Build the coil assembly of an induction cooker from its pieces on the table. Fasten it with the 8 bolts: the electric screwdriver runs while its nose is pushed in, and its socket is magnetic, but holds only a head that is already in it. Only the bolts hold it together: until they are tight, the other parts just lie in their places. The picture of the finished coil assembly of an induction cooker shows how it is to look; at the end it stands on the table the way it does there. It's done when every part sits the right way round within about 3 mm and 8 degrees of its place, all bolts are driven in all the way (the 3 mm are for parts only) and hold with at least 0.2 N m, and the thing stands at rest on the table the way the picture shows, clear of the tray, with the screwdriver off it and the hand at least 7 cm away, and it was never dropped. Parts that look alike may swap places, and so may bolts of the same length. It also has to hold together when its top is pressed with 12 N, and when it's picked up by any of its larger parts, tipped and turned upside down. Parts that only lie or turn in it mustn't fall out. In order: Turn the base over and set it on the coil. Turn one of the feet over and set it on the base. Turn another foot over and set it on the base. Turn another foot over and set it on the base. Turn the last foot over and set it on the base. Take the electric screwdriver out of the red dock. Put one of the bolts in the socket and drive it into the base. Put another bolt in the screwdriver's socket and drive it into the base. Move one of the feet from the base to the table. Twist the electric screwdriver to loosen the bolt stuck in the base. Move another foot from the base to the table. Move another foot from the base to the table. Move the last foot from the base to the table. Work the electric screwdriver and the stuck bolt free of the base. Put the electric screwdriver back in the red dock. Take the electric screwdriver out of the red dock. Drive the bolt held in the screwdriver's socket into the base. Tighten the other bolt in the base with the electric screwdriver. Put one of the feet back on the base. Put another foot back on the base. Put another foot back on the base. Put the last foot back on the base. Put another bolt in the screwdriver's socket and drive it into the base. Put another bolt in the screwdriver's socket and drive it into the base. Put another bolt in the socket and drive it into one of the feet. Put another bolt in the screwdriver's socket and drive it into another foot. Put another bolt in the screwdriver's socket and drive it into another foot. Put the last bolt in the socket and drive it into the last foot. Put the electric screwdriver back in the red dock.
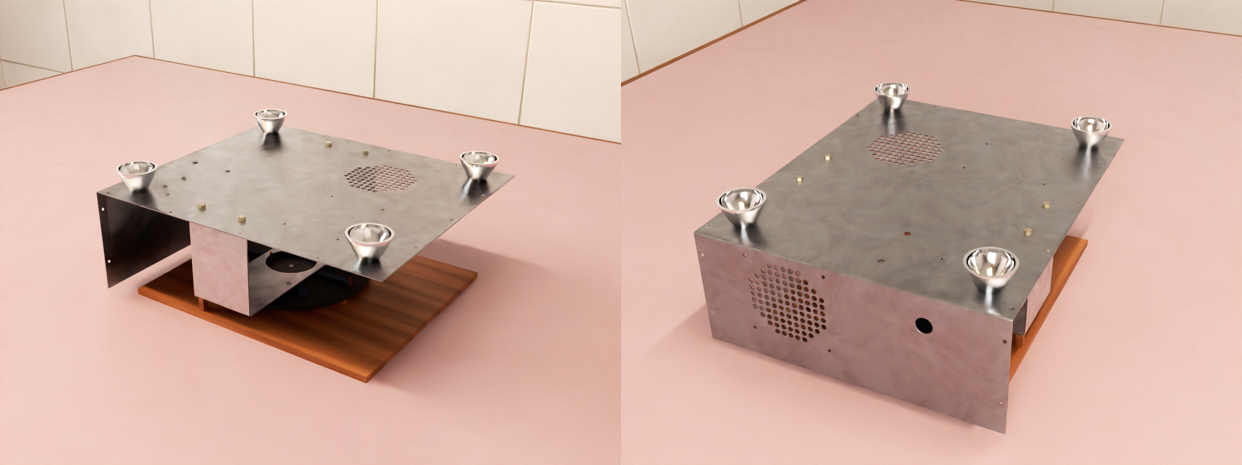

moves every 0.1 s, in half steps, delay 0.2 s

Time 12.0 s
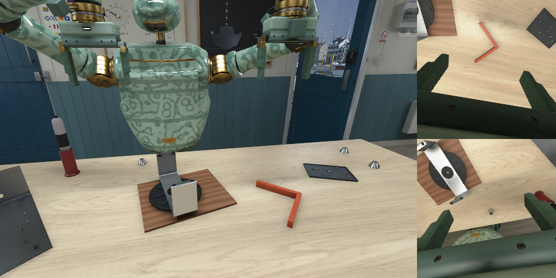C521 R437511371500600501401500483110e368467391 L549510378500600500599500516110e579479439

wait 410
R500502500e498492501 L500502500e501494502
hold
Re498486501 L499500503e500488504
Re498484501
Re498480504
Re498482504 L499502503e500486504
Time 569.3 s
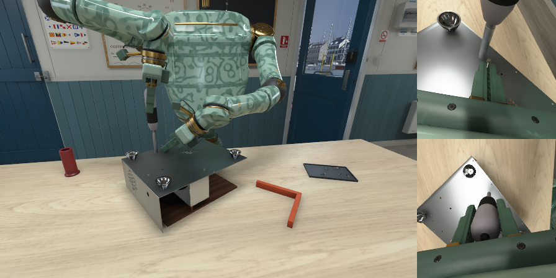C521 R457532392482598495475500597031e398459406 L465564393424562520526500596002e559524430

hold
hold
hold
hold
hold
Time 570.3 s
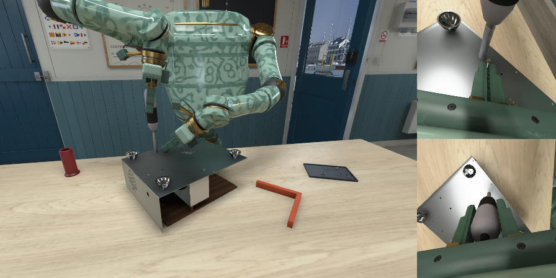C521 R457532392482598495475500597031e398459406 L465564393424562520526500596002e559524430

hold
hold
hold
hold
hold
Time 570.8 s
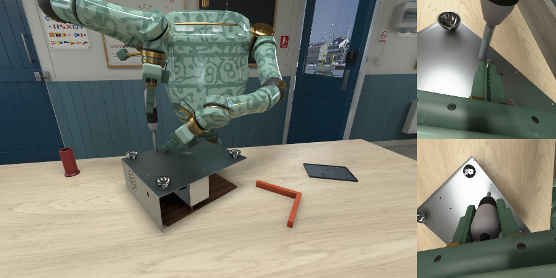C521 R457532392482598495475500597031e398459406 L465564393424562520526500596002e559524430

R500506500
R500504500
R498502501
R498500501
R500498500
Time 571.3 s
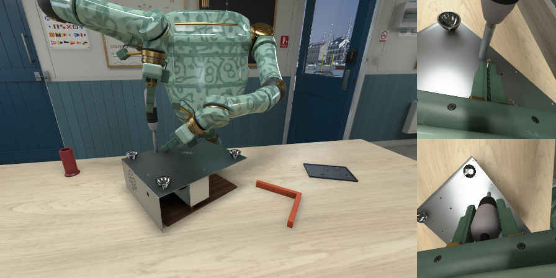C521 R457532392482598495475500597031e398459406 L465564393424562520526500596002e559524430

hold
R500498500
hold
R498496501
R500494500
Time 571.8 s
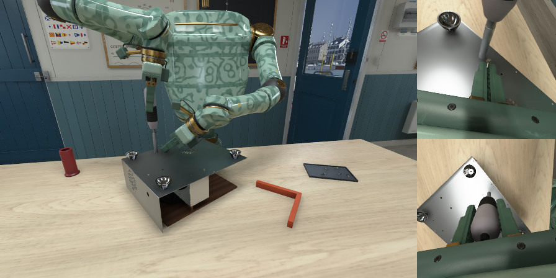C521 R457531392482598495475500597031e398459407 L465564393424562521526500596002e559524430

R500492500
hold
R500490500
R500488500
R500486500
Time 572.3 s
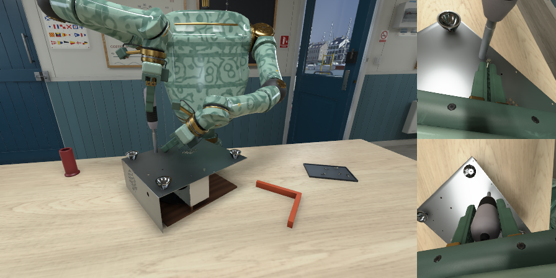C521 R457531392482598495475500597031e398459407 L465564393424562521526500596002e559524430

hold
R500484500
R500482500
R500480500
hold
